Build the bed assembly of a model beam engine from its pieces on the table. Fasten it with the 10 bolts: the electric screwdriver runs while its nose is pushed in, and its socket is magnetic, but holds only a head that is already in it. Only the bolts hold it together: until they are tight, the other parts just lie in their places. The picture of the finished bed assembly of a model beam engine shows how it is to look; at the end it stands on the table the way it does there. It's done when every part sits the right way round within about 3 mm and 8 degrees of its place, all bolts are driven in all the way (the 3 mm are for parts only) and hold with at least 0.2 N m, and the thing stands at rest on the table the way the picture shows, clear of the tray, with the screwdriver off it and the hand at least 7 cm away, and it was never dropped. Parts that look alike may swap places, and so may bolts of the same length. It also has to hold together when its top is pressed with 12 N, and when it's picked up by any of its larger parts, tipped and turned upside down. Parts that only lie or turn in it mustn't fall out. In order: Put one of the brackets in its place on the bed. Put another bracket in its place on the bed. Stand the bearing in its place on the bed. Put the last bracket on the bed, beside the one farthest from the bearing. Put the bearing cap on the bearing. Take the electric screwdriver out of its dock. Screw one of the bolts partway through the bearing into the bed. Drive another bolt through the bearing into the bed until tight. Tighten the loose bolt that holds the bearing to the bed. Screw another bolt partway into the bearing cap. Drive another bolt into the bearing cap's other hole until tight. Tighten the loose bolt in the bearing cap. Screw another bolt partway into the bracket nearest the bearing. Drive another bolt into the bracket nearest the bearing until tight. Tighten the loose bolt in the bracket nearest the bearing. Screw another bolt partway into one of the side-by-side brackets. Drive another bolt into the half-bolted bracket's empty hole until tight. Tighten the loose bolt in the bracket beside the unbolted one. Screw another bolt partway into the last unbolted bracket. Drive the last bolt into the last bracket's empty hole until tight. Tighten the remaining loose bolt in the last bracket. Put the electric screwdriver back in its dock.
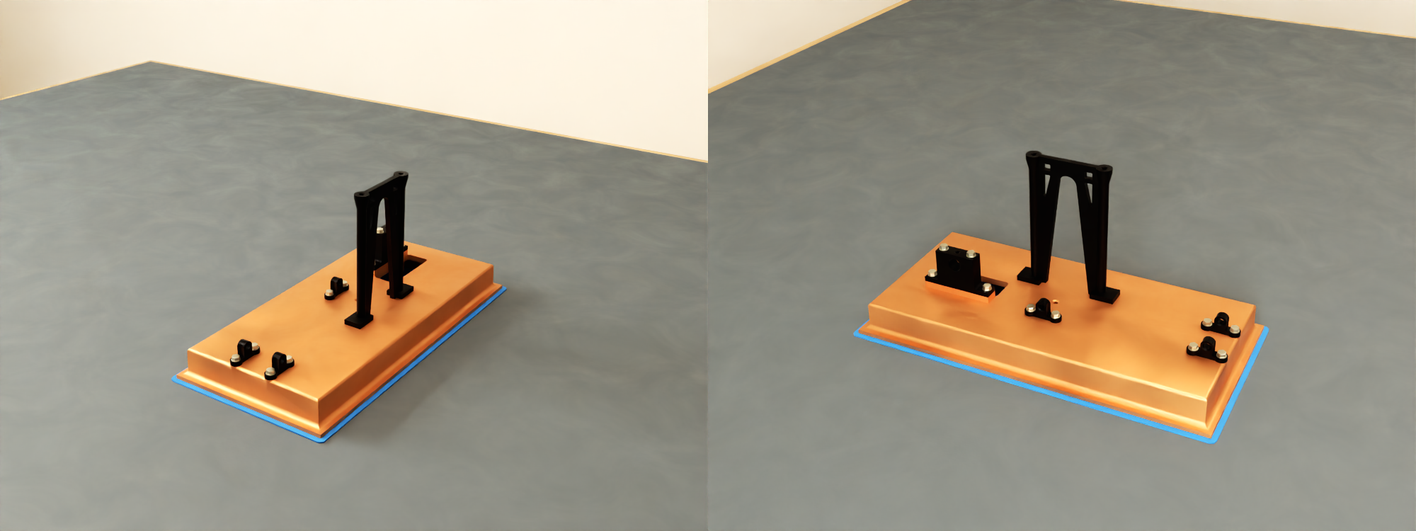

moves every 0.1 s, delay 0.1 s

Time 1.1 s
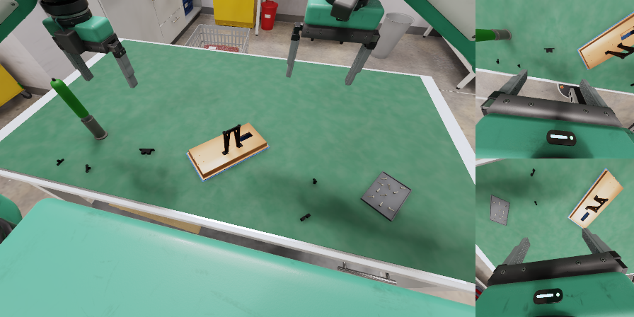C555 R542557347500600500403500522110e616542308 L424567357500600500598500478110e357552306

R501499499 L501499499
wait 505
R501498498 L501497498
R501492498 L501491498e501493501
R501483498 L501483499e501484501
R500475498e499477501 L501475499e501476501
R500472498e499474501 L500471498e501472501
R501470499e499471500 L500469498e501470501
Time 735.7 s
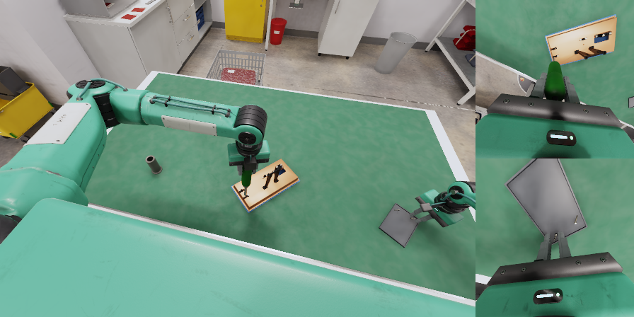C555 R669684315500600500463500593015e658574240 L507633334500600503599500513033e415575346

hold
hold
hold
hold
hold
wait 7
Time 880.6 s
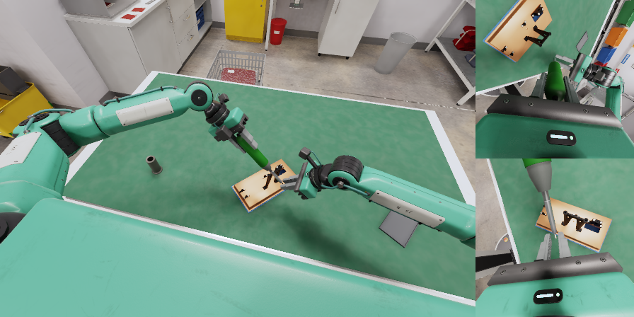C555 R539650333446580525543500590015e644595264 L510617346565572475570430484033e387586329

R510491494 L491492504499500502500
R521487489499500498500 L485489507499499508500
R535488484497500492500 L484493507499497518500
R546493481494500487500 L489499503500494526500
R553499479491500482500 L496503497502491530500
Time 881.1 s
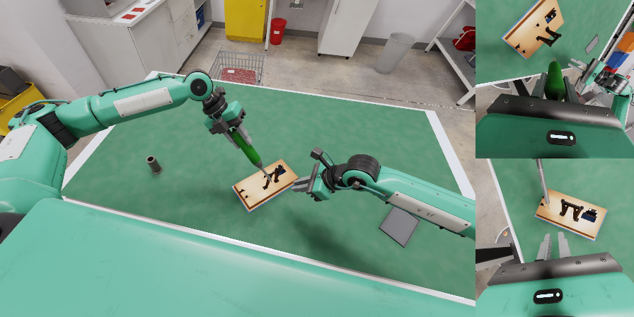C555 R553645327454586522543500590015e651587257 L504616349548585476585449488033e390579334

R555504478489500479500 L500506492505488529500
R555506476489500476500e508480497 L500510486509486528500
R552506476489500477500 L497515484512485524500
R548505479490500480500 L495522484513486519500
R541504484492500484500 L494526488511489514500e522502507
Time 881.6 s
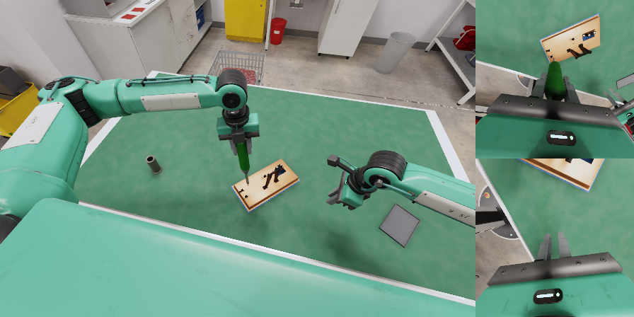C555 R580648316489599506543500590015e655577252 L503623343507600498599493507033e406572344

R531503488495500489500 L495524493506494508500
R520502491497500493500 L498517498502498502500
R509501495
L499501499
hold
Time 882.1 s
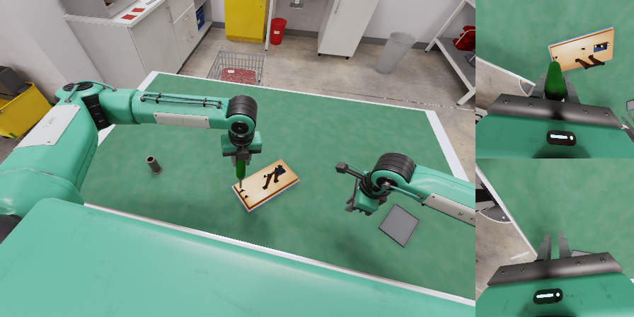C555 R590650313500600500543500590015e656576250 L502632342500600504599499513033e409575344

hold
hold
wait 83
L499499499
L499500497500500501500
L499501495
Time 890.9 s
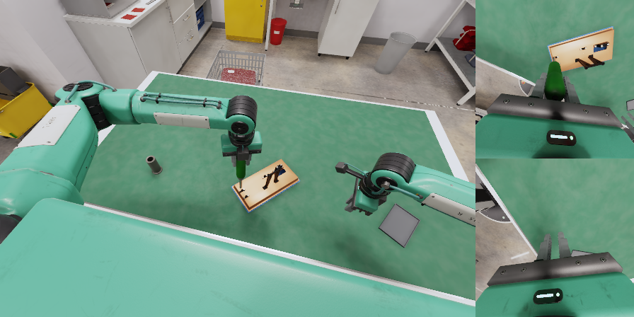C555 R590650313500600500543500590015e656576250 L502632342500600504599500512033e409575344

L499502495
L499503496
L499503496
L499503497
L499503497
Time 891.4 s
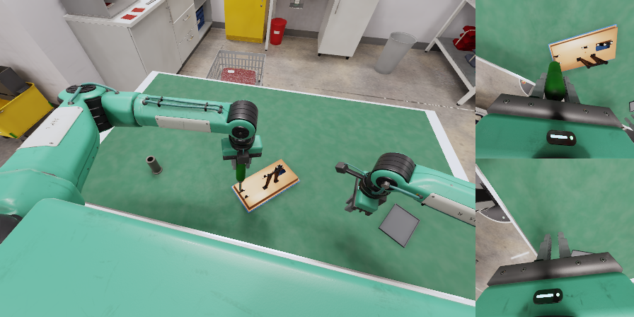C555 R590650313500600500543500590015e656576250 L502634340499600504599500512033e410577344

L499502498
L500502498
hold
L500500498500500501500
L499498499500500500500
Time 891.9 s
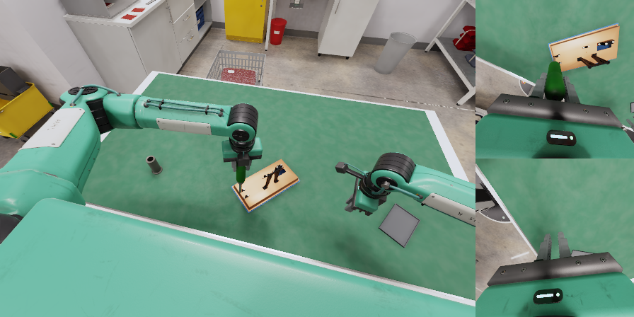C555 R590650313500600500543500590015e656576250 L503636340499600504599501512033e410578344

L499498499
hold
hold
hold
hold
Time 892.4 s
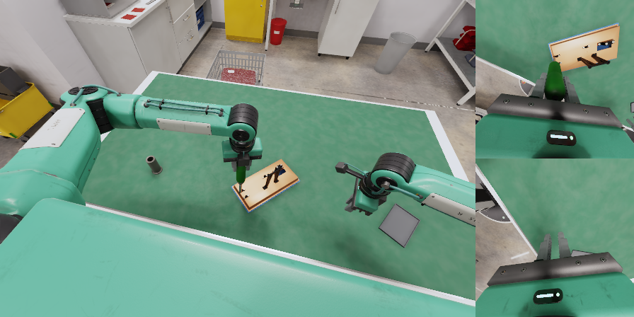C555 R590650313500600500543500590015e656576250 L502636340499600503599500512033e410578344

hold
hold
hold
hold
hold
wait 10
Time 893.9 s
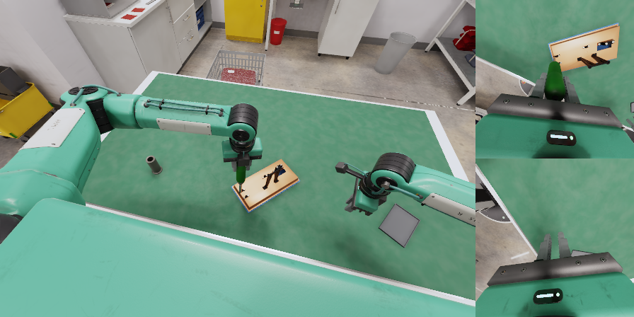C555 R590650313500600500543500590015e656576250 L502636340499600503599500512033e410578344

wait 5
L499499500
L499499501
L499499502
L498499502
L499498499500500500500
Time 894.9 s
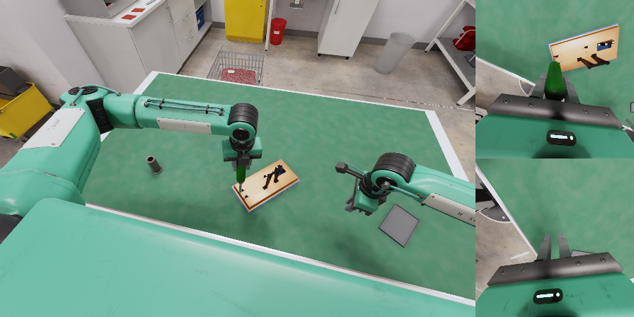C555 R590650313500600500543500590015e656576250 L502636340499600503599500512033e410578344

L499498499
hold
hold
L499498499501500500500
hold
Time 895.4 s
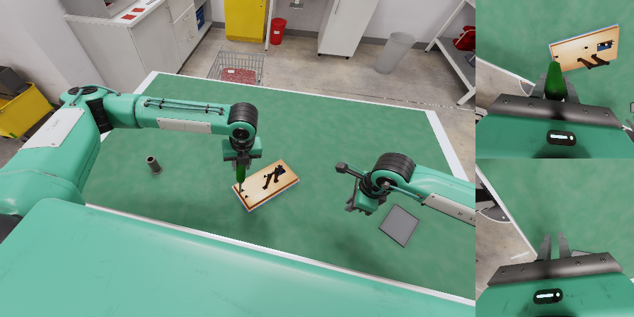C555 R590650313500600500543500590015e656576250 L502636340499600503599500512033e410578344

hold
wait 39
L498498500
L499498501
L499498501
hold
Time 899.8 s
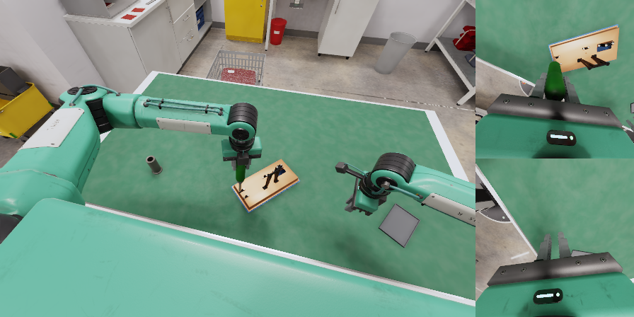C555 R590650313500600500543500590015e656576250 L502636341499600504599500512033e410577344

hold
L499499500
hold
L499498499
hold
hold
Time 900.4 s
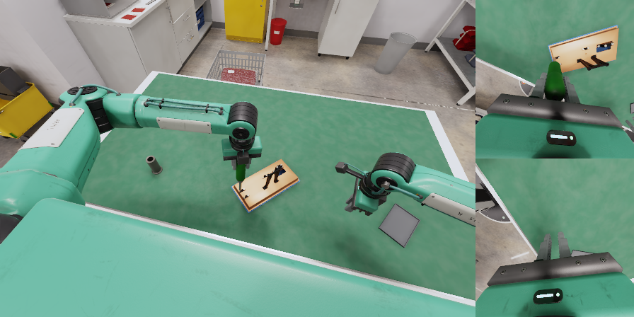C555 R590650313500600500543500590015e656576250 L502636341499600504599500512033e410577344

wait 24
L500498498
L500499498
L500499498
L499498499
hold
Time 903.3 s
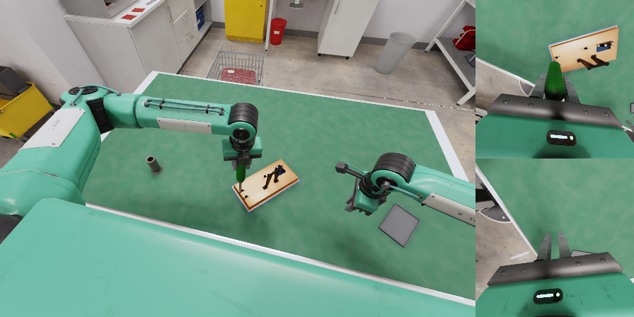C555 R590650313500600500543500590015e656576250 L502636341499600504599501512033e410578344

L499498499
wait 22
L499498498
hold
L499499497
hold
hold
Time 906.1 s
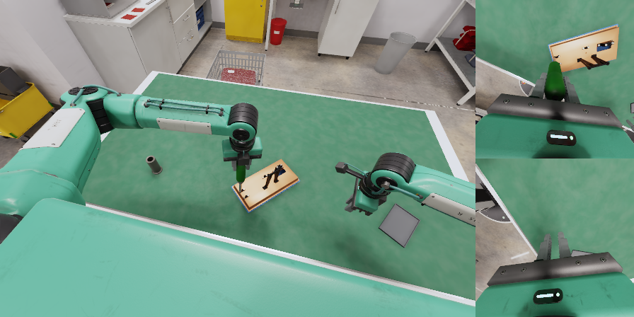C555 R590650313500600500543500590015e656576250 L502636340499600504599500512033e410578344

hold
hold
hold
L499499499
hold
L499500499
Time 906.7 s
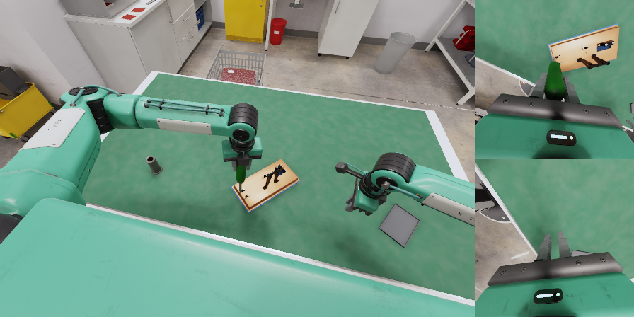C555 R590650313500600500543500590015e656576250 L502636340499600504599500512033e410578344

L498500499
L499500500
L499499500
L499499499
L499499499
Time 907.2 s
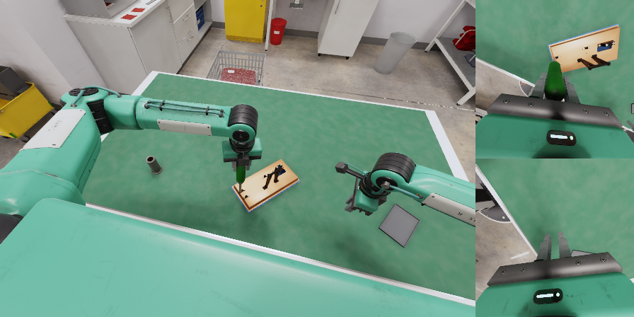C555 R590650313500600500543500590015e656576250 L502637340499600504599500512033e410578343

L500499499
L500499499
hold
L499499499
L499499499
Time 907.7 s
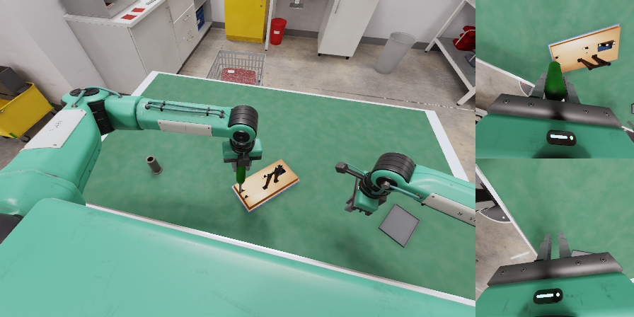C555 R590650313500600500543500590015e656576250 L502637340499600504599500512033e410579343

L499500499
hold
L499499499
L499498499
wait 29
L499499500
hold
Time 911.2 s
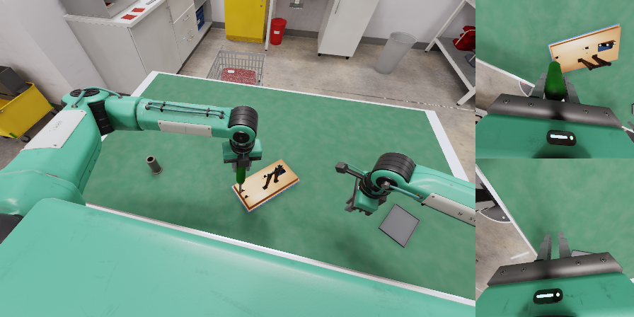C555 R590650313500600500543500590015e656576250 L502638340499600504599500512033e410579343

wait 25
L499500499
L499501499
L499502499
L499502499
L499502499
